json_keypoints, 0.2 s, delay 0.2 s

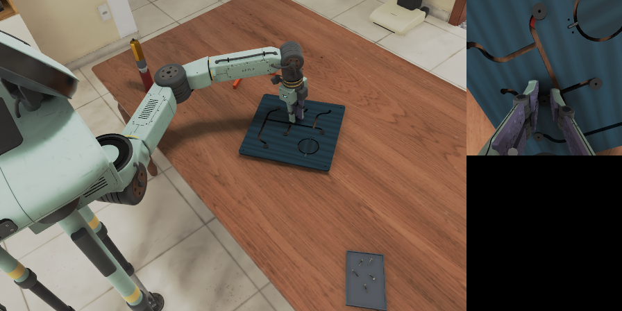R 844 38 43, 5 -2 -100, -98 -18 -4, 17. Base. Camera 178 -700 1014, 31 57 -76, 80 -58 -11
{"arm": {"points": [838.4, 41.2, 163.1, 862.2, 41.4, 44.0, 826.0, 34.9, 42.5]}, "base": [0.0, 0.0, 0.000]}

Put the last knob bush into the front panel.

{"arm": {"points": [838.4, 41.3, 159.4, 854.1, 40.1, 40.0, 834.1, 36.5, 39.1]}, "base": [0.0, 0.2, 0.000]}
